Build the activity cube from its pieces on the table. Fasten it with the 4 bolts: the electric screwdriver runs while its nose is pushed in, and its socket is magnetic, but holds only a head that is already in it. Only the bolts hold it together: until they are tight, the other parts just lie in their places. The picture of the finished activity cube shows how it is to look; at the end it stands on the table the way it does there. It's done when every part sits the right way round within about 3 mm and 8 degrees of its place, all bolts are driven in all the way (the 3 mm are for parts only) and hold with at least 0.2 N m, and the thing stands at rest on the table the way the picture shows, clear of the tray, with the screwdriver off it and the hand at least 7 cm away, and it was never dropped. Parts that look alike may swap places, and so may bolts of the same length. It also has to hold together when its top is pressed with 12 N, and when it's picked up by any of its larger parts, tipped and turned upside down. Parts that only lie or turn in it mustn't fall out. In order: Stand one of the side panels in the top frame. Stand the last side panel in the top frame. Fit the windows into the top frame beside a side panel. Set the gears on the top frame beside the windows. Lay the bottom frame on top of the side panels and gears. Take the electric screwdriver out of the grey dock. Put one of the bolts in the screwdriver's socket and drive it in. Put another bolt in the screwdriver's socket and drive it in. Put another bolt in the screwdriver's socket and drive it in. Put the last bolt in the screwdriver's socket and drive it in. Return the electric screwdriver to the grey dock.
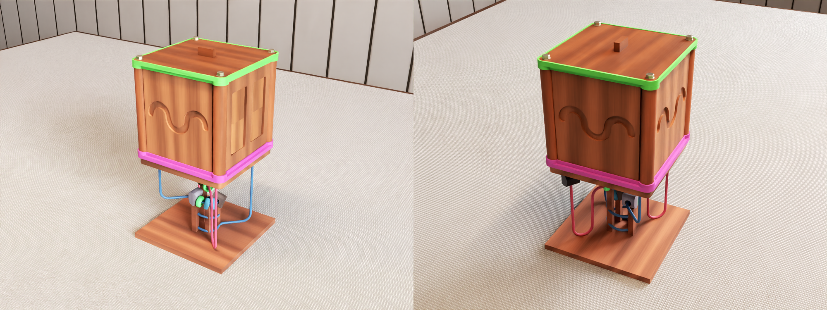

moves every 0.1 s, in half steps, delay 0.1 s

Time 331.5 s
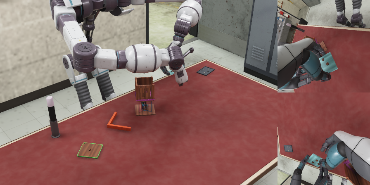C531 R552735706491539592533588466032t521532653i534584654m509584654e433680646 L548740726531591473594474520072t521492653i534399654m509399654e588662847

R498510518506500498500
R498516528507500500500
R498520536507502500500
R499520540
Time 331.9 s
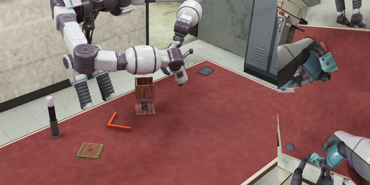C531 R552738711491535593533589470032t521532653i534584654m509584654e434684647 L548740726531591473594474520072t521492653i534399654m509399654e588662847

R497518537
R498510528
R498508518
R498504511
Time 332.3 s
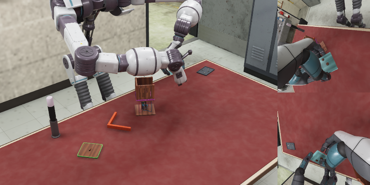C531 R551741717492534594533590470032t521532653i534584654m509584654e434686648 L548740726531591473594474520072t521492653i534399654m509399654e588662847

hold
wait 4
Rt500504500i500498500m500497500
Rt500505500i500497500m500496500
Rt500505500i500497500
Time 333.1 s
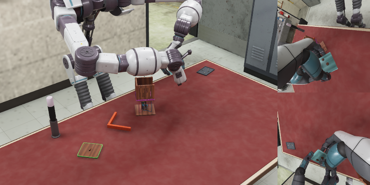C531 R551741719492534594533590470031t521532653i534583654m509583654e434687648 L548740726531591473594474520072t521492653i534399654m509399654e588662847

Rt500504500i500497500m500496500
Rt500499500i500497500m500496500
Ri500497500m500496500
Ri500496500m500496500
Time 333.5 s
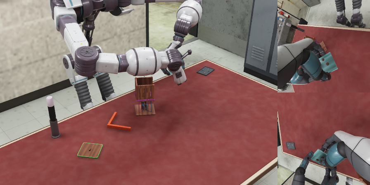C531 R551741719492534594533590470022t521537653i534580654m509578654e434687648 L548740726531591473594474520072t521492653i534399654m509399654e588662847

Rm500496500
Ri500496500m500496500
Ri500496500m500496500
Ri500496500m500496500
